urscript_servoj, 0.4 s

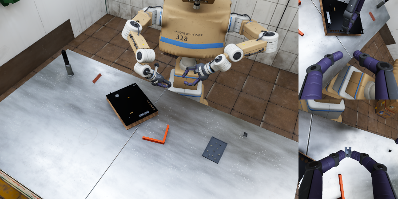R joints 108 15 -115 59 -69 61 61, 427 -114 230, -35 51 -78, 26 86 44, 8, tips 0 -13 145, 0 12 146. L joints 108 24 -101 92 -37 32 -140, 410 -13 286, -11 -72 -69, -71 -43 56, 19, tips 0 18 146, 0 -18 147. Torso joints 477. Base. Camera 1446 -32 1270, -65 -12 -75, -17 98 0
servoj([1.8803, 0.2544, -2.0029, 1.0344, -1.2000, 1.0691, 1.0706]) # right
rq_move(239) # right
set_thumb([0.000, -0.013, 0.145]) # right
set_index([0.000, 0.012, 0.146]) # right
servoj([1.8861, 0.4113, -1.7595, 1.6091, -0.6544, 0.5583, -2.4410]) # left
rq_move(216) # left
set_thumb([0.000, 0.018, 0.146]) # left
set_index([0.000, -0.018, 0.147]) # left
set_torso([0.477])
set_base([0.000, 0.000, 0.0000])

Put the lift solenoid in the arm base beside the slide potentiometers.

servoj([1.8541, 0.2295, -2.1357, 0.9205, -1.2454, 0.9095, 1.1616]) # right
rq_move(255) # right
set_thumb([0.000, -0.002, 0.140]) # right
set_index([0.000, -0.003, 0.140]) # right
servoj([1.8857, 0.4642, -1.6664, 1.6536, -0.8632, 0.5039, -1.8272]) # left
set_base([0.000, 0.000, 0.0001])
